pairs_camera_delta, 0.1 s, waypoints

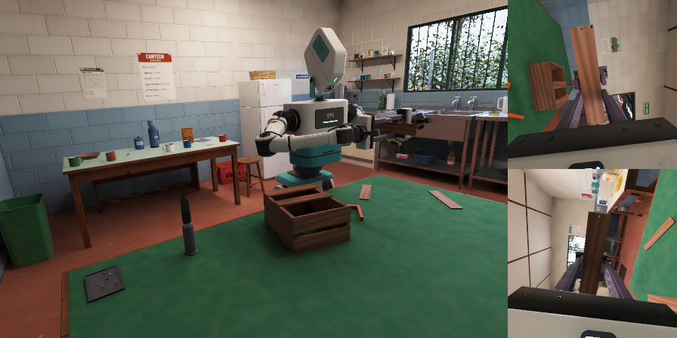R 554 -170 1189, 84 -19 50, 5 96 27, 54. L 556 -181 1227, -85 19 -49, -6 -96 -27, 46. Base. Camera 555, -5 -96 -26

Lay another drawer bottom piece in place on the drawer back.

R: position x=-1 y=+0 z=+0 rotation rx=-0.8 ry=+0.5 rz=+0.2 grip=-19 | L: position x=+0 y=+0 z=+0 grip=-10 | base forward=+0 left=+0 turn_left=+0.0
